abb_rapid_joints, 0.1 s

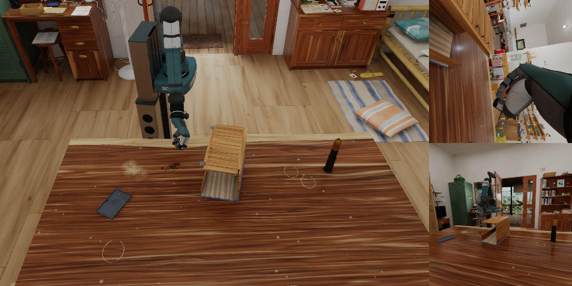R joints 76 27 127 -35 -42, 184 -552 233, -27 -57 -77, 71 -66 24, 0, tips 17 40 106, 19 52 108, 7 43 72. Torso joints 666. Base. Camera 490 -1580 1282, -10 72 -69, 99 14 1
MoveAbsJ [76.2,26.6,126.9,-35.3,-41.8], vmax, fine, tool0;
g_MoveTo 0.0;
Set_thumb [17.5,39.6,106.4];
Set_index [19.4,52.5,108.0];
Set_middle [6.5,43.4,71.8];
Set_torso [666.1];
Set_base [0.0,0.0,0.0];

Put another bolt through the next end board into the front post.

MoveAbsJ [73.7,26.9,128.0,-38.3,-45.6], vmax, fine, tool0;
Set_thumb [17.3,40.6,105.6];
Set_index [19.6,51.1,107.1];
Set_middle [5.8,43.5,71.7];
